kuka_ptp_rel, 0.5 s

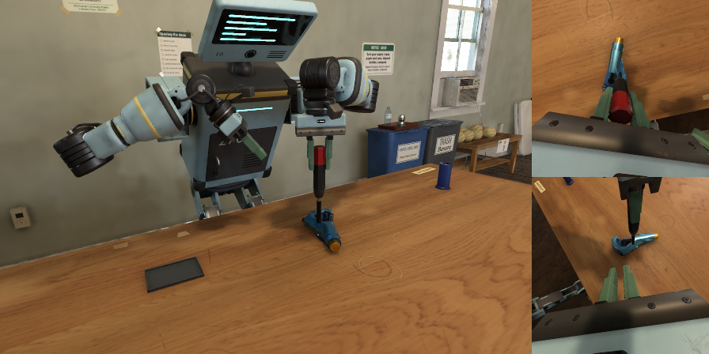R joints 101 50 -54 131 85 -75 12, 443 -102 974, 27 58 -77, 91 -42 0, 12. L joints 123 8 -78 76 -91 102 38, 549 2 951, 1 0 -100, -50 -87 0, 28. Torso joints 344. Base. Camera 1115 -438 1143, -85 44 -29, 47 88 -5

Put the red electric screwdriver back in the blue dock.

R: PTP_REL {A1 0.21, A2 -0.10, A3 0.06, A4 0.00, A5 0.09, A6 -0.15, A7 0.12}
L: PTP_REL {A1 4.73, A2 1.82, A3 -1.79, A4 -1.03, A5 4.56, A6 0.21, A7 -1.98}
L: GRIP(1.5)
SET_torso({t1 -1.0})
